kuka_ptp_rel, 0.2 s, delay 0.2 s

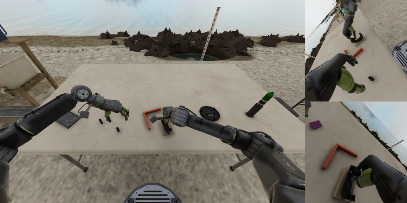R joints 50 33 -68 116 21 -83 64, 473 -76 55, 7 0 -100, 99 13 7, 0, tips 15 37 124, 17 55 125, 6 45 63, -10 43 56, -22 42 51. L joints 53 54 -55 102 93 -68 -39, 452 190 97, 0 0 -100, -24 97 0, 72, tips 15 -3 125, 24 -90 126, 6 -90 125, -10 -40 66, -21 -39 59. Torso joints 372. Base. Head 0 45. Camera 104 1 583, 71 0 -71, 0 -100 0

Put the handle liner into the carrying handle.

R: GRIP(5.9)
R: SET_index({index_x -0.3, index_y 1.1, index_z 0.0})
R: SET_middle({middle_x 0.0, middle_y 1.6, middle_z 2.2})
R: SET_ring({ring_x -0.4, ring_y 0.4, ring_z 3.2})
L: GRIP(71.7)
